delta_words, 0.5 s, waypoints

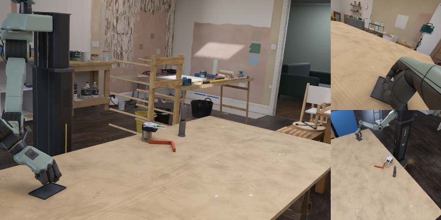R -388 588 1250, 24 93 28, 88 -9 -46, 0, tips 23 47 128, 25 64 131, 9 54 76, -14 52 67. Base. Camera 615, 1 22 98, 100 -7 0

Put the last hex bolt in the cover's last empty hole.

R left 33 up 20 away 54 tipaway 1 cw 29 tipright 16 open 1t500505497i501494497m500500500r500500500 B500500500
